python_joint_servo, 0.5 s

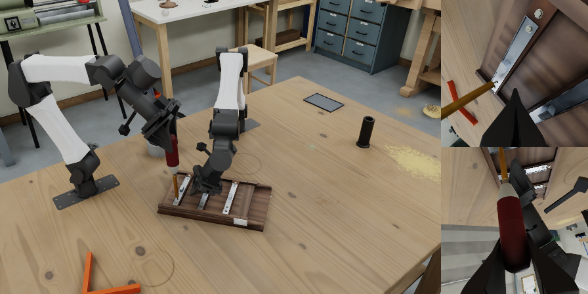R joints 41 -23 109 48 90 0, 289 -102 220, 54 46 -70, -65 76 0, 35. L joints 43 28 95 35 61 21, 302 -58 40, -10 -58 -81, 43 71 -56, 0. Camera 1027 -464 782, -67 47 -58, 59 81 -2
right.servo_j([0.717, -0.396, 1.909, 0.833, 1.577, 0.002])
right.gripper.move(0.035)
left.servo_j([0.748, 0.485, 1.666, 0.615, 1.058, 0.372])
left.gripper.move(0.000)

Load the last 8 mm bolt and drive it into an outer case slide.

right.servo_j([0.716, -0.401, 1.927, 0.819, 1.576, 0.002])
right.gripper.move(0.030)
